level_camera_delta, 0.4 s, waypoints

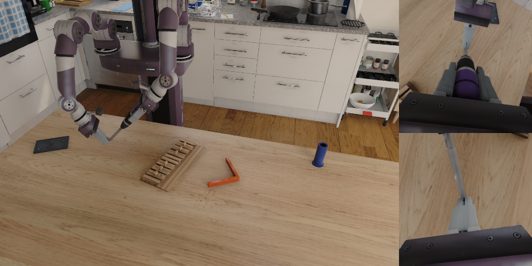R -411 797 1059, 51 86 5, 11 -1 -99, 2. L -280 683 1074, -70 71 -8, -11 0 99, 36. Base. Camera 876, 0 58 81, 100 0 0

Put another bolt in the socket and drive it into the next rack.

R498499500500500500498 L500499499494505500490 B500500500
